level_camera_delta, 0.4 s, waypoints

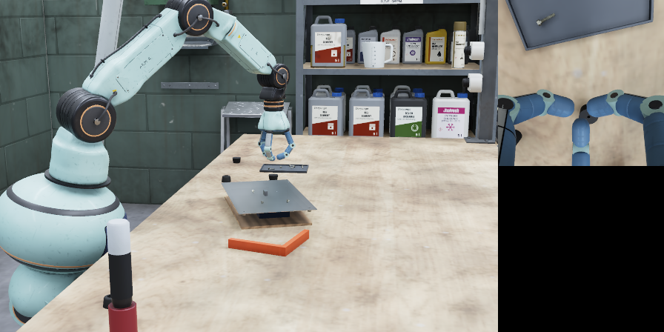R 71 430 2076, 1 100 -2, 64 -2 -77, 16, tips 0 -16 132, 13 8 133, -14 8 133. Base. Camera 1244, 0 21 98, 100 1 0

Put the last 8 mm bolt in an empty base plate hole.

R520522604500449501501t500500501i500500500m500500500 B500500500
